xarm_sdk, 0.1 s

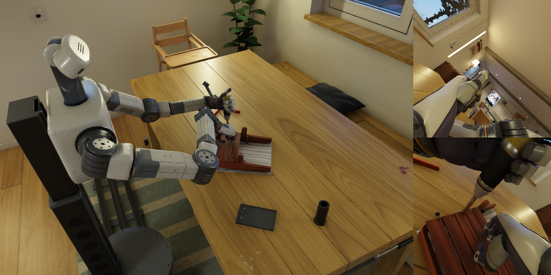R 614 35 68, 0 1 -100, 100 -5 0, 6, tips 18 32 106, 18 62 108, 7 44 74, -10 40 66, -21 39 60. L 620 69 257, -53 -82 23, -83 44 -33, 0, tips 69 -93 80, 22 -49 86, 5 -43 81, -11 -41 78, -29 -45 74. Base. Camera 132 -1002 1037, 27 73 -63, 92 -40 -7
right.set_servo_cartesian([614.3, 34.8, 68.0, 179.7, -0.4, 87.2])
right.set_gripper_position(57)
right.move_thumb(17.7, 31.6, 106.4)
right.move_index(17.8, 62.3, 108.0)
right.move_middle(6.6, 43.7, 74.0)
right.move_ring(-9.8, 39.9, 65.7)
right.move_little(-21.4, 38.6, 59.9)
left.set_servo_cartesian([620.0, 69.4, 256.8, -55.4, -66.1, 115.0])
left.set_gripper_position(0)
left.move_thumb(68.9, -93.2, 79.7)
left.move_index(21.8, -49.3, 86.2)
left.move_middle(4.9, -43.2, 81.3)
left.move_ring(-11.0, -41.0, 78.1)
left.move_little(-28.8, -44.6, 74.1)
base.move(0.0, 0.0, 0.0)

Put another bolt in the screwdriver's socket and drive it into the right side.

right.set_servo_cartesian([615.3, 35.1, 67.5, 179.8, -0.4, 87.2])
right.set_gripper_position(58)
right.move_thumb(18.3, 31.7, 106.7)
right.move_index(17.4, 62.2, 108.0)
right.move_middle(6.5, 43.8, 73.7)
right.move_ring(-9.9, 40.0, 65.5)
right.move_little(-21.2, 39.1, 59.5)
left.set_servo_cartesian([621.2, 70.1, 252.4, -53.9, -66.3, 113.7])
left.move_thumb(64.7, -95.4, 80.1)
left.move_index(21.8, -48.4, 83.3)
left.move_middle(4.9, -43.2, 76.4)
left.move_ring(-11.1, -40.8, 74.3)
left.move_little(-28.8, -44.1, 72.3)
base.move(0.0, 0.1, 0.0)
